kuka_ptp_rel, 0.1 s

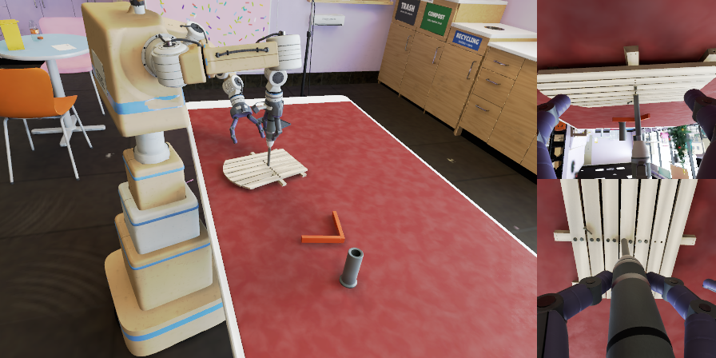R joints 99 22 -108 97 -71 5 74, 404 -178 153, 3 5 -100, 0 100 5, 25, tips 0 -19 144, 0 23 146. L joints 78 15 -117 80 -17 13 -25, 394 -27 74, -3 -71 -70, 100 -5 1, 109, tips 0 63 146, 0 -62 147. Torso joints 525. Base. Camera -248 -1185 758, 45 70 -56, 86 -51 6

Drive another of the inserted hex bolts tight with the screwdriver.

R: GRIP(10.2)
L: GRIP(109.0)
